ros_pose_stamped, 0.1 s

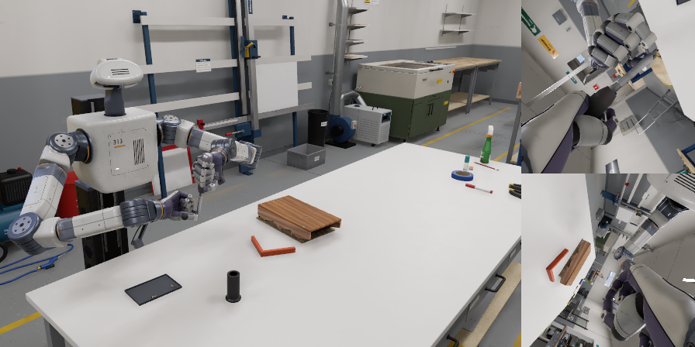R 564 -35 234, 58 78 -24, -80 60 0, 0, tips 18 41 106, 19 53 107, 7 44 66, -10 42 59, -22 41 53. L 634 -43 352, 91 -39 -14, 40 92 4, 0, tips 35 -64 103, 20 -39 66, 5 -37 66, -9 -31 64, -22 -30 63. Base. Camera 1545 -863 815, -63 71 -33, 74 67 3
right_pose: {position: {x: 0.5641, y: -0.0350, z: 0.2341}, orientation: {x: -0.353, y: 0.704, z: 0.276, w: 0.551}}
right_gripper: {position: 0.0000}
right_thumb: {thumb_x: 0.0183, thumb_y: 0.0405, thumb_z: 0.1057}
right_index: {index_x: 0.0190, index_y: 0.0534, index_z: 0.1071}
right_middle: {middle_x: 0.0066, middle_y: 0.0439, middle_z: 0.0660}
right_ring: {ring_x: -0.0098, ring_y: 0.0420, ring_z: 0.0590}
right_little: {little_x: -0.0219, little_y: 0.0408, little_z: 0.0529}
left_pose: {position: {x: 0.6338, y: -0.0433, z: 0.3520}, orientation: {x: 0.164, y: 0.737, z: -0.119, w: 0.645}}
left_gripper: {position: 0.0000}
left_thumb: {thumb_x: 0.0346, thumb_y: -0.0644, thumb_z: 0.1026}
left_index: {index_x: 0.0203, index_y: -0.0391, index_z: 0.0658}
left_middle: {middle_x: 0.0055, middle_y: -0.0373, middle_z: 0.0664}
left_ring: {ring_x: -0.0093, ring_y: -0.0313, ring_z: 0.0641}
left_little: {little_x: -0.0215, little_y: -0.0296, little_z: 0.0629}
base: {forward: 0.0000, left: 0.0000, turn_left: 0.000}

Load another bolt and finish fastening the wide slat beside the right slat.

right_pose: {position: {x: 0.5636, y: -0.0348, z: 0.2345}, orientation: {x: -0.353, y: 0.705, z: 0.276, w: 0.550}}
right_thumb: {thumb_x: 0.0177, thumb_y: 0.0424, thumb_z: 0.1053}
right_index: {index_x: 0.0194, index_y: 0.0510, index_z: 0.1058}
right_middle: {middle_x: 0.0066, middle_y: 0.0439, middle_z: 0.0661}
right_ring: {ring_x: -0.0098, ring_y: 0.0420, ring_z: 0.0591}
right_little: {little_x: -0.0217, little_y: 0.0408, little_z: 0.0529}
left_pose: {position: {x: 0.6348, y: -0.0329, z: 0.3505}, orientation: {x: 0.112, y: 0.756, z: -0.068, w: 0.641}}
left_thumb: {thumb_x: 0.0344, thumb_y: -0.0658, thumb_z: 0.1022}
left_index: {index_x: 0.0203, index_y: -0.0453, index_z: 0.0570}
left_middle: {middle_x: 0.0052, middle_y: -0.0454, middle_z: 0.0601}
left_ring: {ring_x: -0.0105, ring_y: -0.0418, ring_z: 0.0557}
left_little: {little_x: -0.0222, little_y: -0.0405, little_z: 0.0477}
base: {forward: 0.0000, left: -0.0002, turn_left: 0.000}
